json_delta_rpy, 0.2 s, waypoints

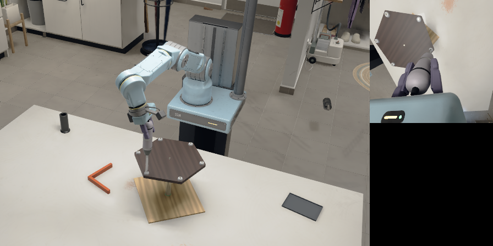R 737 46 391, 0 32 -95, 100 1 0, 34. Base. Camera 1850 564 1266, -79 -27 -56, -36 93 6

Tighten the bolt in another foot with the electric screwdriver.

{"arm": {"position": {"x": -0.1, "y": 0.0, "z": -1.0}, "rotation": {"roll": 0.1, "pitch": 0.0, "yaw": 0.1}, "grip": 0.01}}
